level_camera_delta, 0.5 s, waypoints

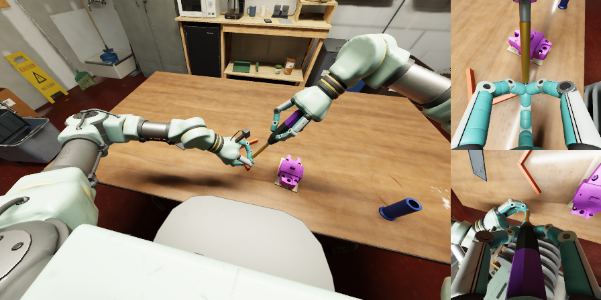R 162 322 326, -54 84 -10, 62 31 -72, 25, tips 0 -19 145, 19 12 145, -17 10 145. L 92 453 317, 76 64 6, 39 -39 -83, 0, tips 0 8 132, 7 -4 132, -7 -4 132. Base. Camera 557, 0 78 63, 100 0 0

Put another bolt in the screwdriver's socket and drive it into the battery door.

R498504500515474501485t502522487i466481475m530488480 L500499499t500497499i496502498m504502498 B500500500
